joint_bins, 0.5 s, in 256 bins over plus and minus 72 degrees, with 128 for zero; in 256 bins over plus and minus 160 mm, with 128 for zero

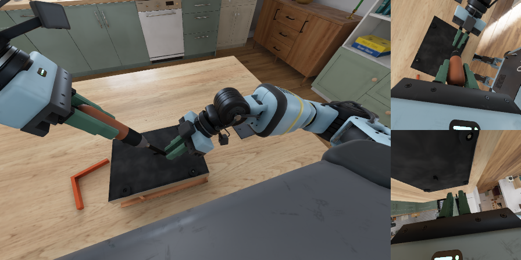R joints 85 44 -68 127 -95 53 -16, 389 -17 184, 1 77 -63, -100 1 -1, 14. L joints 120 41 -65 121 -70 85 7, 389 78 345, 0 -44 -90, -98 -20 10, 32. Torso joints 410. Base. Head -18 53. Camera 183 -23 547, 57 -19 -80, -32 -95 0

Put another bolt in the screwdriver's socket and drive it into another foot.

129 132 130 130 133 130 126 46 130 129 129 127 130 131 128 0 128 128 128 128 128 128
